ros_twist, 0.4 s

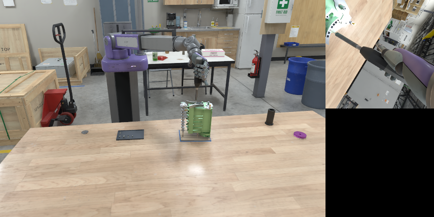R 861 395 350, 68 -60 -43, 58 79 -19, 0, tips 65 96 79, 21 45 90, 5 37 84, -11 33 79, -28 42 74. Base. Camera 1833 150 659, -90 9 -42, 11 99 -1

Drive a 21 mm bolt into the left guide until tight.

twist: {linear: {x: -0.002, y: 0.001, z: -0.007}, angular: {x: 0.00, y: 0.00, z: 0.00}}
gripper: {position: 0.000}
thumb: {thumb_x: 0.000, thumb_y: 0.000, thumb_z: 0.000}
index: {index_x: 0.000, index_y: 0.000, index_z: 0.000}
middle: {middle_x: 0.000, middle_y: 0.000, middle_z: 0.000}
ring: {ring_x: 0.000, ring_y: 0.000, ring_z: 0.000}
little: {little_x: 0.000, little_y: 0.000, little_z: 0.000}
cmd_vel: {linear: {x: 0.000, y: 0.000}, angular: {z: 0.000}}
